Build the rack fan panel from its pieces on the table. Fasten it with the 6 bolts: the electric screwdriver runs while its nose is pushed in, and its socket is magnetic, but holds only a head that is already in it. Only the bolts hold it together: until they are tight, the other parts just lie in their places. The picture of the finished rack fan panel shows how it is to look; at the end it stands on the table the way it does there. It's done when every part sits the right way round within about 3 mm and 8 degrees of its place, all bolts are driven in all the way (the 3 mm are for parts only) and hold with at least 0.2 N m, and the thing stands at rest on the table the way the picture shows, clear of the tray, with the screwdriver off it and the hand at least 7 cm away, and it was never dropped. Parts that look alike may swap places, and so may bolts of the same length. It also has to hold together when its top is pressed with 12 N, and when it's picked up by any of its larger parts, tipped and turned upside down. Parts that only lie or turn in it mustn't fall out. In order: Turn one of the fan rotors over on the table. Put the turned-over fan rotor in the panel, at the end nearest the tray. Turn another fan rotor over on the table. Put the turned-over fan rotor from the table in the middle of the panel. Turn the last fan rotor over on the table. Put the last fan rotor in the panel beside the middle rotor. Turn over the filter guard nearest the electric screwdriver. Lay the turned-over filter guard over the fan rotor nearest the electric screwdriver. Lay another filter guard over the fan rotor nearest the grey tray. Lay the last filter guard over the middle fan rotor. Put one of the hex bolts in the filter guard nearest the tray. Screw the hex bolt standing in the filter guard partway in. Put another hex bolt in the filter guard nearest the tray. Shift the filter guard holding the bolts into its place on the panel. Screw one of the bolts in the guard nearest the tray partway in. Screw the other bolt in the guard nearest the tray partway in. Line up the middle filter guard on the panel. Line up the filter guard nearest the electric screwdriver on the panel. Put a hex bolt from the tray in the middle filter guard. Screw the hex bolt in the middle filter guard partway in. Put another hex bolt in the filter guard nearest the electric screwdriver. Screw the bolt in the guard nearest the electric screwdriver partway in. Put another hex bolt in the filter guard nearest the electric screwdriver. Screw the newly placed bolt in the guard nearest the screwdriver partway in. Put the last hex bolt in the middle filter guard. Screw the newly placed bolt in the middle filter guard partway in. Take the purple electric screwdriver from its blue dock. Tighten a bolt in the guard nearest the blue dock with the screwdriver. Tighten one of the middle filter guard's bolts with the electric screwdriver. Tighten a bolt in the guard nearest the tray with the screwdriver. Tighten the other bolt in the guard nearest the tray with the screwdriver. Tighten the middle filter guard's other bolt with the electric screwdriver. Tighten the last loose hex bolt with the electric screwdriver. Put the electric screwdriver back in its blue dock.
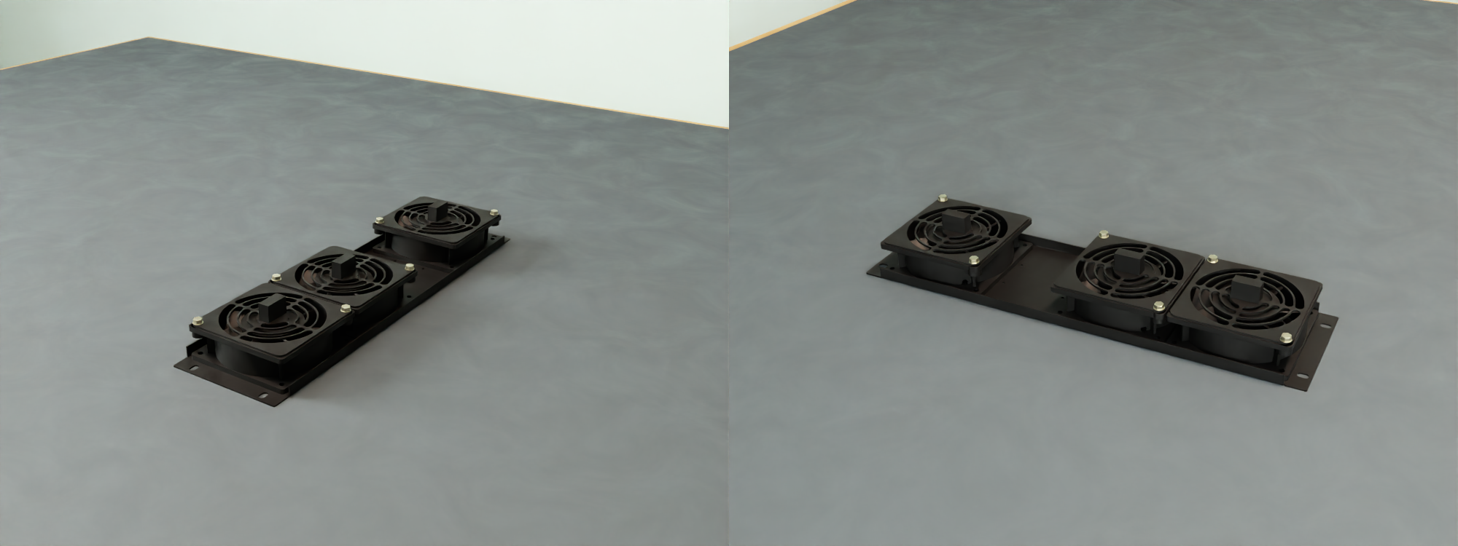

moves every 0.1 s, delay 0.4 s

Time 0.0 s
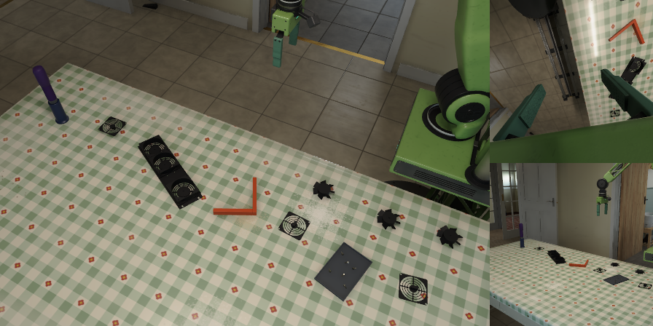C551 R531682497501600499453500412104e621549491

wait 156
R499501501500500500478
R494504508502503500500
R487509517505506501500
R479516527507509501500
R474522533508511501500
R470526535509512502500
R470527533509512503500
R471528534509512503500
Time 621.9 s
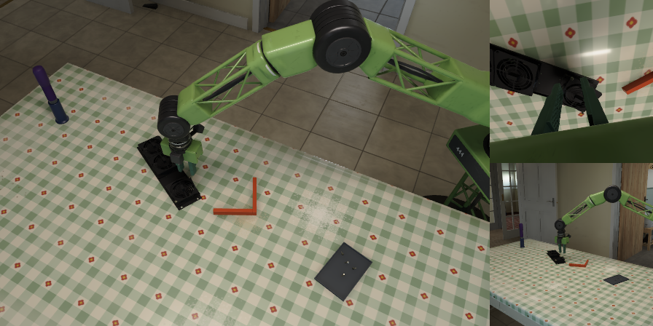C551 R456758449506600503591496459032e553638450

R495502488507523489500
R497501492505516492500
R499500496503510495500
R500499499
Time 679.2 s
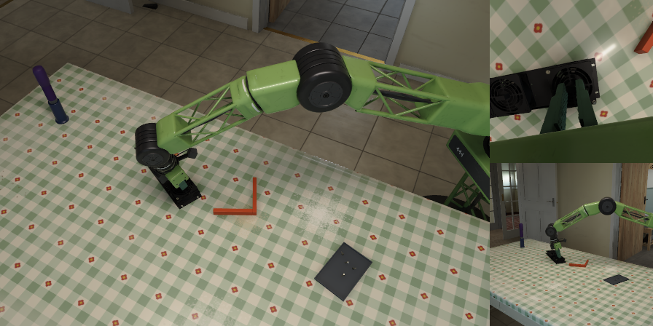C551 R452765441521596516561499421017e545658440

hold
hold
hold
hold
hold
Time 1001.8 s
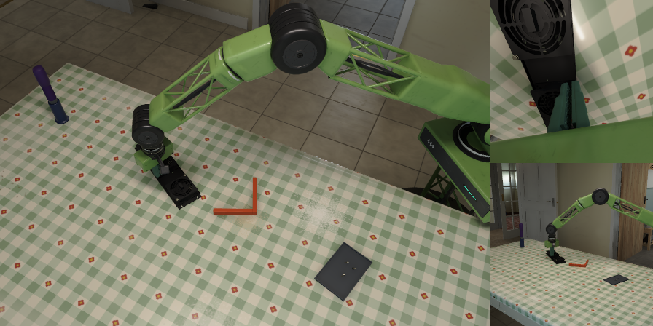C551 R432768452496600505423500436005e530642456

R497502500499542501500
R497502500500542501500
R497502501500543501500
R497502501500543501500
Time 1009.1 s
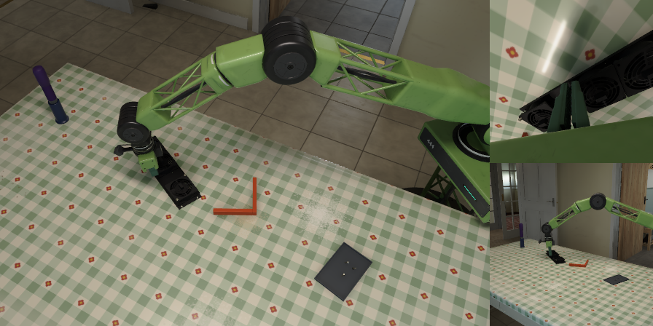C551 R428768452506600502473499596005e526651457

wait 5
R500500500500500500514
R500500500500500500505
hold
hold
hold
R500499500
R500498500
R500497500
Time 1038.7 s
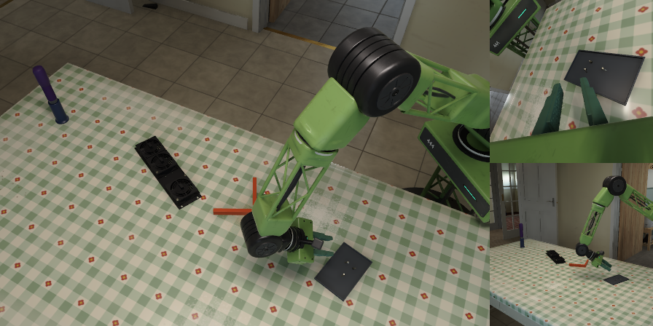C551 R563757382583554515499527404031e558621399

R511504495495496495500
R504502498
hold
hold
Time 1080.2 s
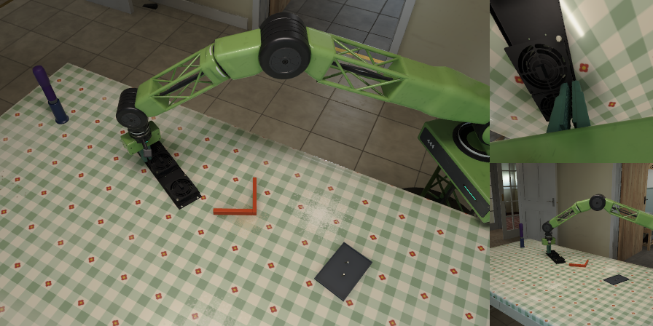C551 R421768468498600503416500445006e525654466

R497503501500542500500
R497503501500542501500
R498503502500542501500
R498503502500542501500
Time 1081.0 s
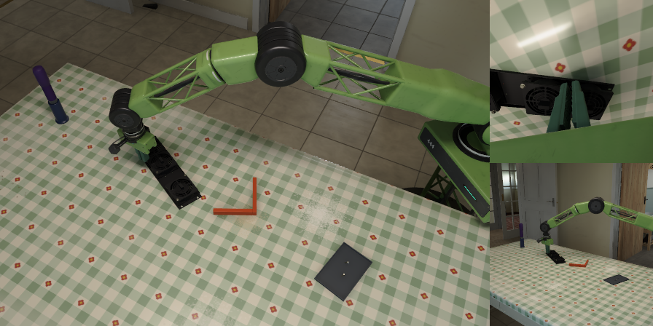C551 R418768467502600503420499560006e523660466

R499503500500513500500
hold
hold
hold
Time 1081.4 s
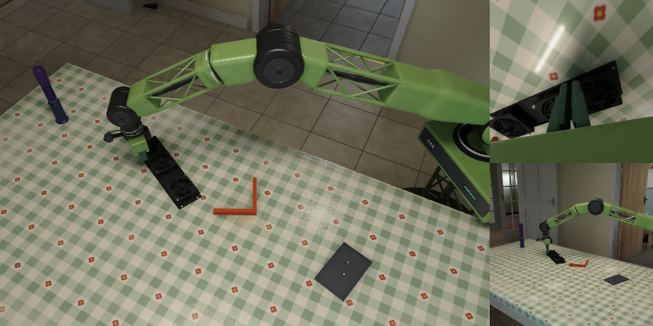C551 R417768468503600502460499592006e522662467

hold
hold
hold
hold
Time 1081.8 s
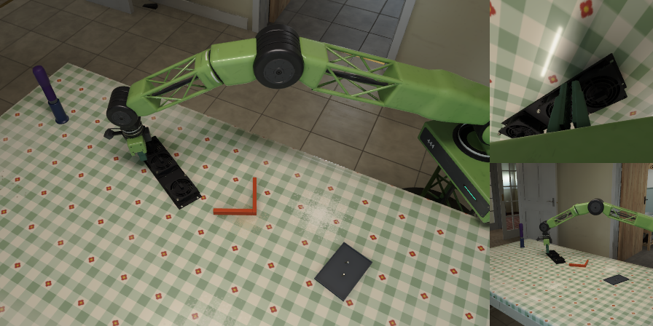C551 R416768468503600502476499597006e522663467

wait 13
R500503499
hold
hold
hold
hold
hold
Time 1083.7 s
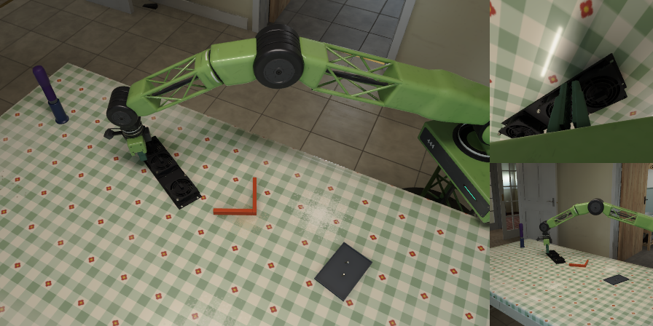C551 R416768468503600502476499597006e522663467

hold
hold
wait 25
R500502499
hold
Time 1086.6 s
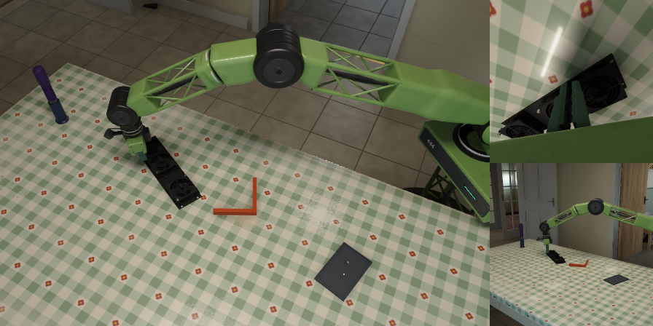C551 R416768468503600502476498597006e522663467

R500501500
R500500500
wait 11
R500500500499500500514
R500500500499500500504
hold
hold
hold
R500499500
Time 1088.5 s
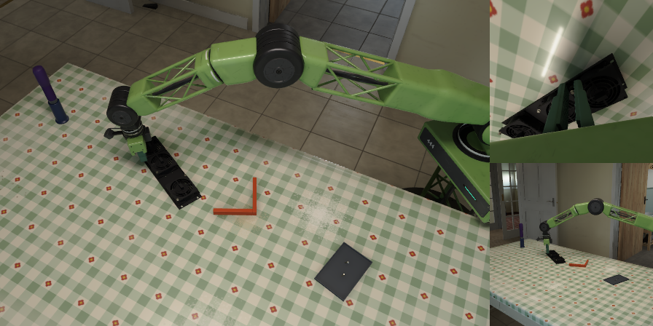C551 R416768468503600501476499597018e522662467

R499498500
R499498500
R500498500500500500510
R500497499
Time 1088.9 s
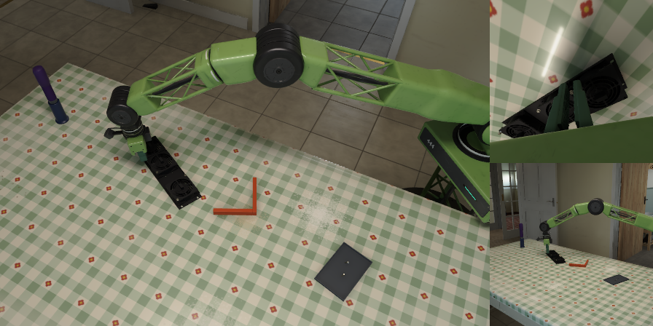C551 R416768468503600501476500597010e522662468

R500496499500496500500
R500496499500486500500
R501497500499475500500
R502497499499466499500
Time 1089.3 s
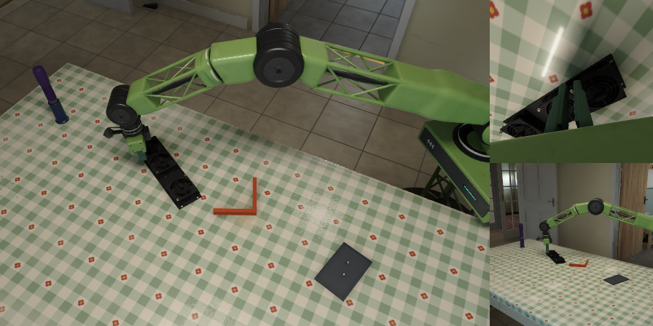C551 R416767468503600501476500597016e522662468

R502498499499461499500
R502499498499460499500
R502499499498459499500
R502500499498459499500
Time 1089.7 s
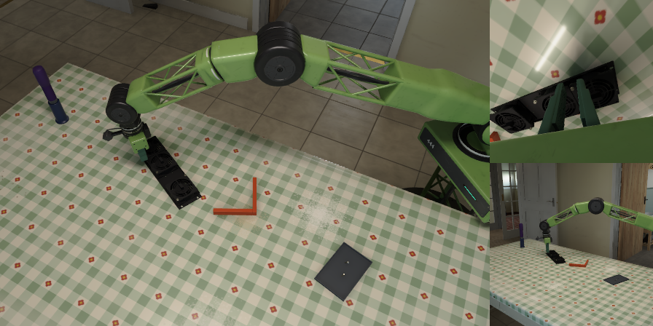C551 R417766468503600501451500587020e522661467

R503500500498459500500
R503500500499459500500
R502500501499459499500
R501500501499459499500
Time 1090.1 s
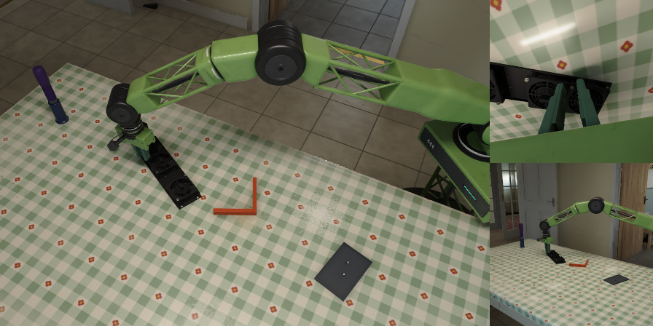C551 R418765467504600501410503544020e523660467

R501500501498459499500
R502499501498459499500
R501500501498459499500
R501500501499459499500
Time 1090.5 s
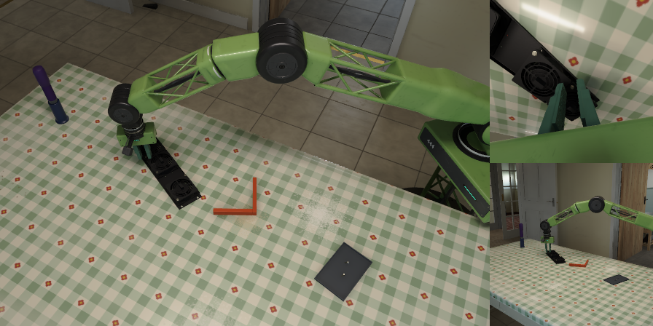C551 R420765467504600501401504484020e523658467

R501500501499459500500
R500500501498459500500
R500499502498459499500
R500501502499459499500
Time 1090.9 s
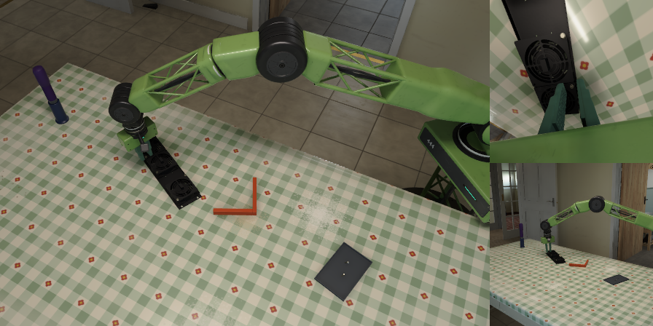C551 R421765469505600500429503430020e524658467

R500501501499459499500
R500500501499459499500
R499501501499459499500
R499500501498459499500
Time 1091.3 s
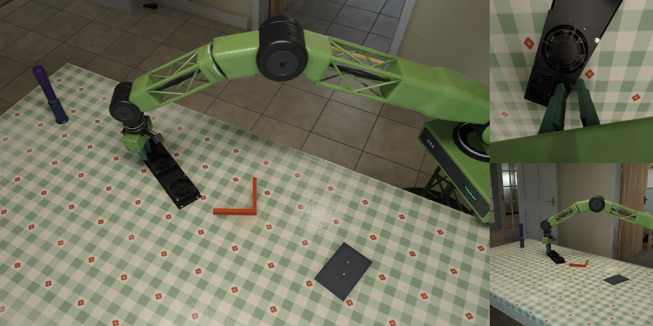C551 R421765470505600500482501402020e524657468

R499500501498459499500
R499500501499459500500
R499500500499459500500
R499500499498459499500
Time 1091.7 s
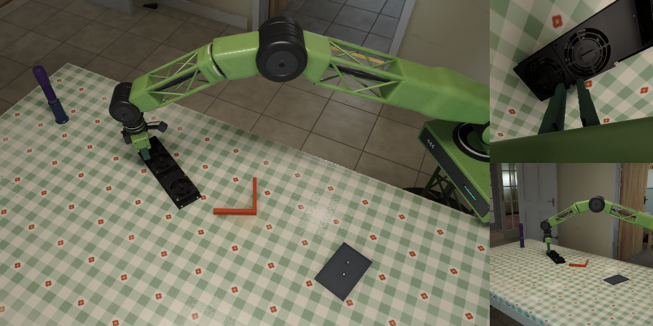C551 R420765471505600502542499409020e523658468

R499500499498459499500
R499499500499459499500
R499499500499459500500
R499500499498459500500
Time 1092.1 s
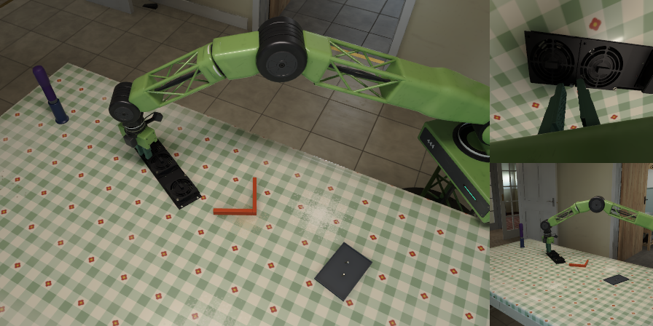C551 R419765471505600502587497450020e523658468

R500500499498459499500
R500500500499459499500
R500500500499459499500
R500499500499459499500
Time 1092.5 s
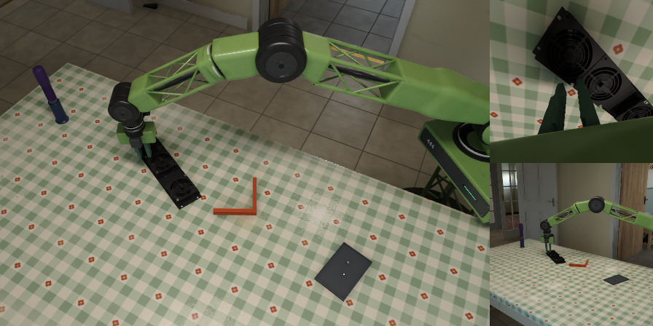C551 R418765471504600502599496509020e523659468

R500500500498459500500
R501501500498461500500
R501499500499467502500
R500499499499476504500
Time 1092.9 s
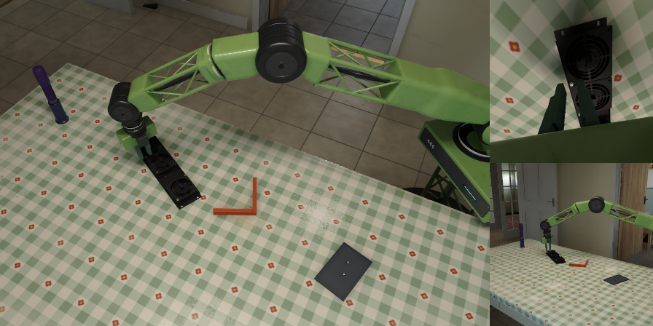C551 R418765470504600503576495565020e523659468

R501499500499488503500
hold
hold
hold
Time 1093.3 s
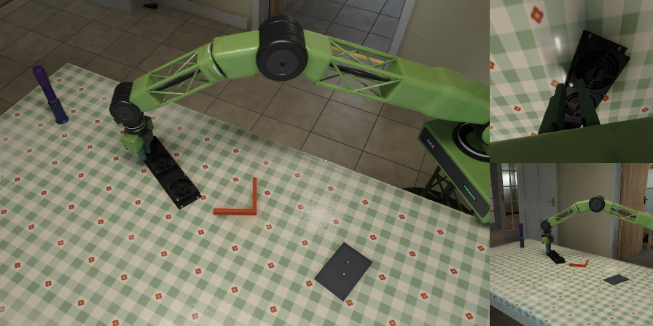C551 R418765469502600502537497593020e524657468

hold
hold
hold
hold
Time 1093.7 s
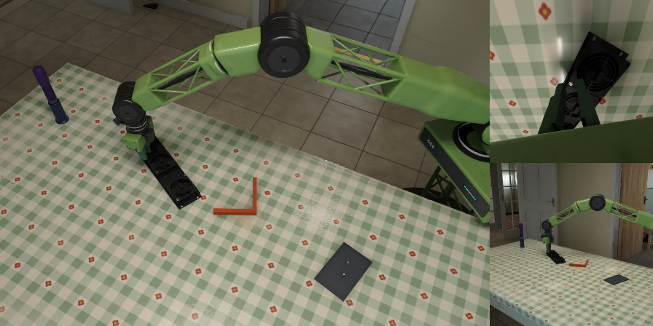C551 R418765469499600501527499596020e525655468

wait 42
R500500500500500500495
R500501499
R500503499
R500505500500500500505
R500505500500500500490
R500504500
R500503500
R500502500500500500503
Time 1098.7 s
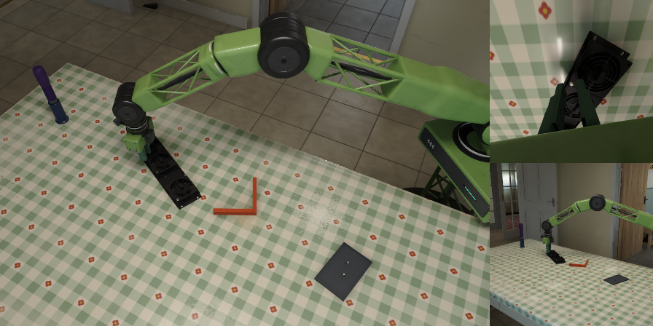C551 R418766469499600501527499596018e525655468

R500502500
hold
R500501501
hold
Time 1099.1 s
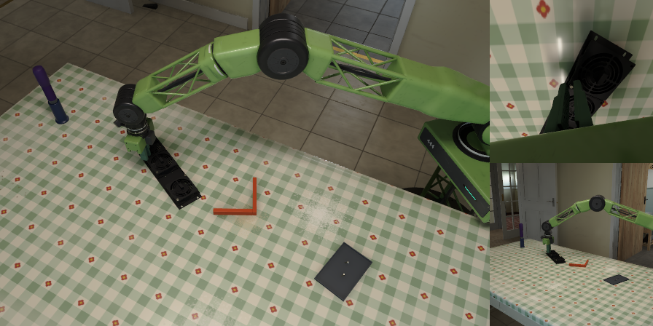C551 R418767469499600501527499596010e524656468

R500501500
hold
hold
hold
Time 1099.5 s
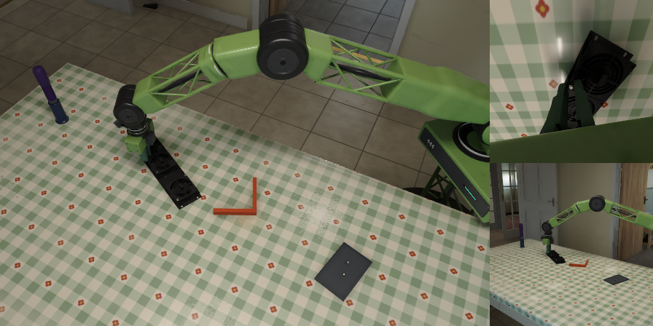C551 R418768469499600501527499596013e524656468

hold
hold
hold
hold
R500499500
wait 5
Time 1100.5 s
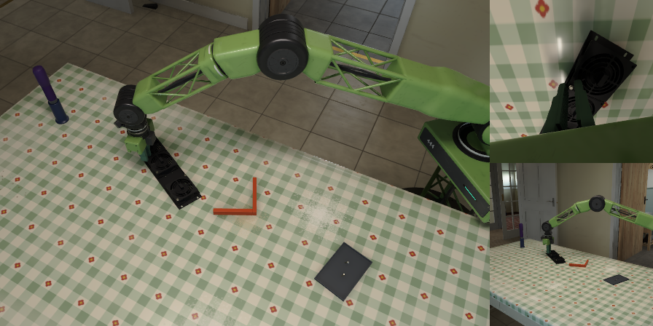C551 R418768469499600501527499596013e524656468

hold
hold
hold
hold
hold
hold
R500500500500500500487
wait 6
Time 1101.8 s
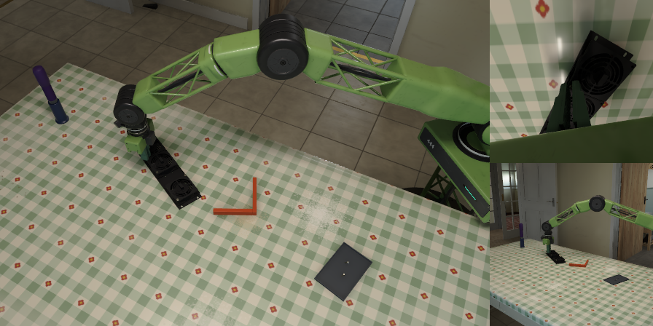C551 R418768469499600501527499596007e524656468

hold
hold
hold
hold
